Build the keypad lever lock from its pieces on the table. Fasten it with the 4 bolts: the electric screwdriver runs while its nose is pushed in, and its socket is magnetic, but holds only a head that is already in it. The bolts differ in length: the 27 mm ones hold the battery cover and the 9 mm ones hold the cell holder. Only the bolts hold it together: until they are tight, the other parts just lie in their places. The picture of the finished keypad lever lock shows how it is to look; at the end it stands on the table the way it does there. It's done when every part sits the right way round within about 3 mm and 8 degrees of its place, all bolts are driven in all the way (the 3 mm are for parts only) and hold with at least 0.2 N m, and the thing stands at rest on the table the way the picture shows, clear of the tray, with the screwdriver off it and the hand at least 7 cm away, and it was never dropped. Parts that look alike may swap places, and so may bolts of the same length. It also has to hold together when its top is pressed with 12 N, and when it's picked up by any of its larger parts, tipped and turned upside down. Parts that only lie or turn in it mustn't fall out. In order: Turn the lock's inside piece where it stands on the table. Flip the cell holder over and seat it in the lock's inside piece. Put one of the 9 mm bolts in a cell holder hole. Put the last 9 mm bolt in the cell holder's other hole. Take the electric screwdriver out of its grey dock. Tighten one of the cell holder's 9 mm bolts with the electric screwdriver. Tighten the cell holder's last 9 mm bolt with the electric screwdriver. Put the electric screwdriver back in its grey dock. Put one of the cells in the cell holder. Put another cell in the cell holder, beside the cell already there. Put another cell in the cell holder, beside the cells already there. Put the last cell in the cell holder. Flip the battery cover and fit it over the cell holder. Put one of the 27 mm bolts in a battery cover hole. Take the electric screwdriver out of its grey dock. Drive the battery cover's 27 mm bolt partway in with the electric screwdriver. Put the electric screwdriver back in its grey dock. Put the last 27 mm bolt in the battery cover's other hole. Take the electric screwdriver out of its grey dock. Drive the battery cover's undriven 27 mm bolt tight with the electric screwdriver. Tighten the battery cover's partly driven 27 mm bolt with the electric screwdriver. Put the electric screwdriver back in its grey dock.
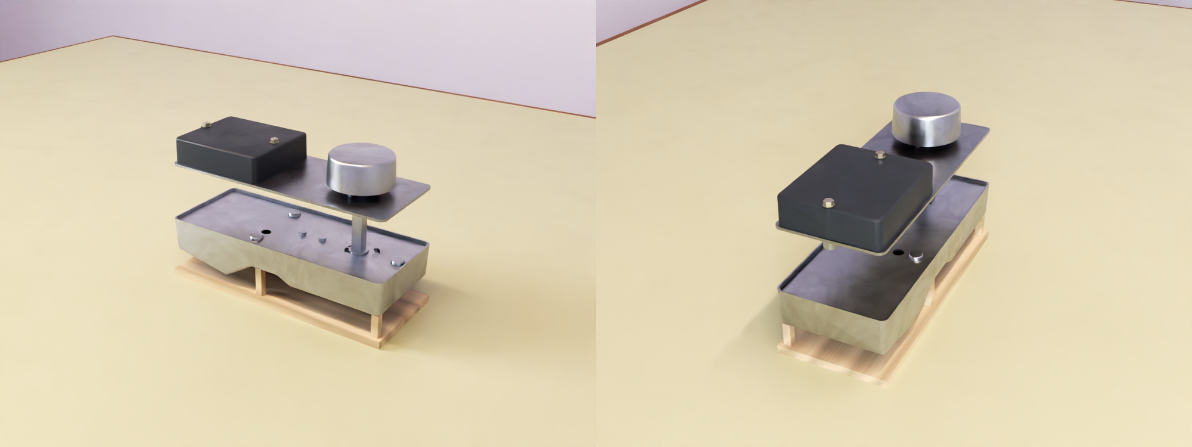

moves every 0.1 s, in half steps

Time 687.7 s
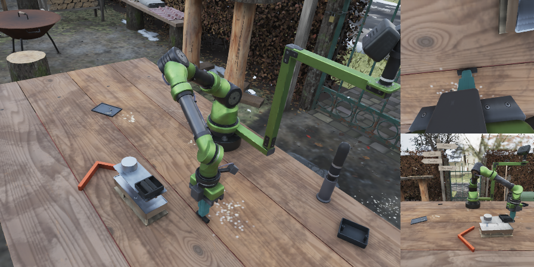C534 R517682412500600500433500574000e487590475

R494508493
R494512493e492514494
R497512497
R502508501
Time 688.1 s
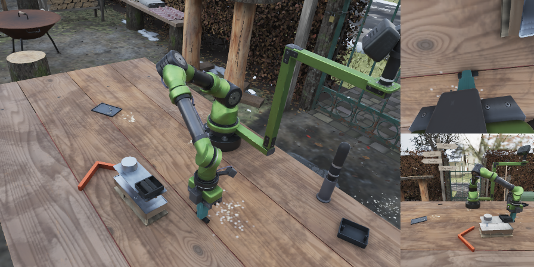C534 R516684411501600500433500574000e486592474

R506504507
R509504510
R509504510
R509504510
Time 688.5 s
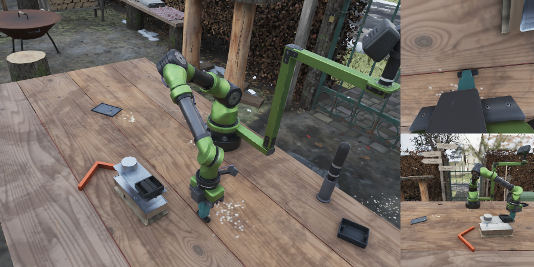C534 R517684412500600500433500574000e486592474

R509504510
R506500507500500500514
R503492503500500500507
R500486500500500500525
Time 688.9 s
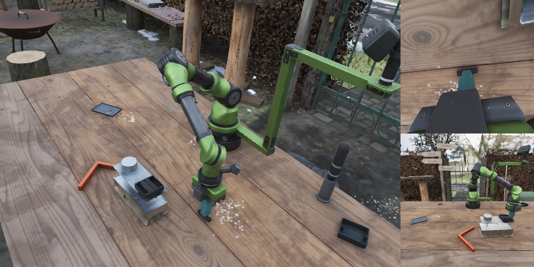C534 R518684414500600500433500575000e487591475

R499488498
R498492499500500500540
R498496499500500500536
R497496497500500500539
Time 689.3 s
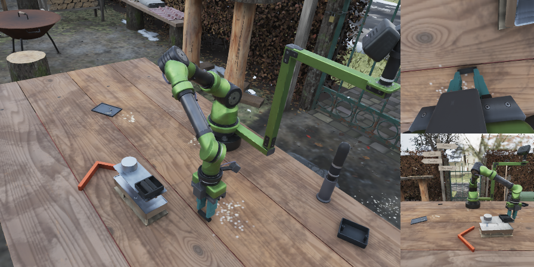C534 R518682413500600500433500575038e487590476

R499496498
R499496498
hold
hold
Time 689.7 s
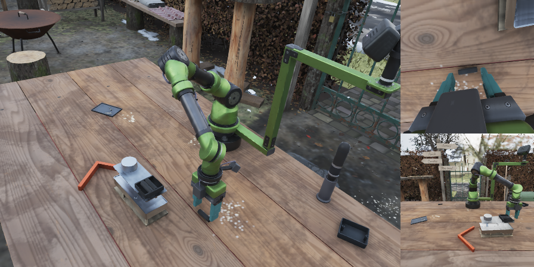C534 R518681413500600500433500574062e487589476

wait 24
R501504502501500498500
R501514504505500495500
R504520505507500494500
R503520503
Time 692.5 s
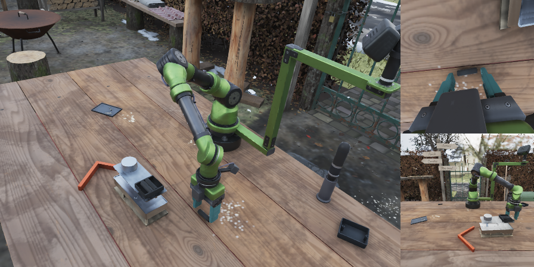C534 R518683413503600503433500575062e486592475

R501514502501500498500
R500508500
R500502500
hold
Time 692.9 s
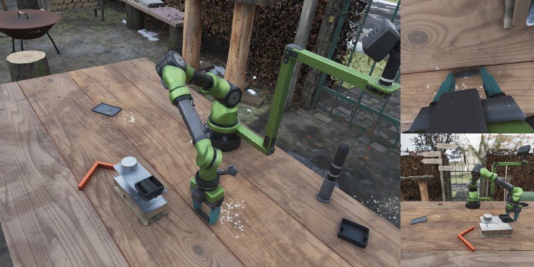C534 R518686414504600504433500574062e486593474

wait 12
R500500500500500500460
R500500500500500500460
R500500500500500500460
hold
R500500500500500500460
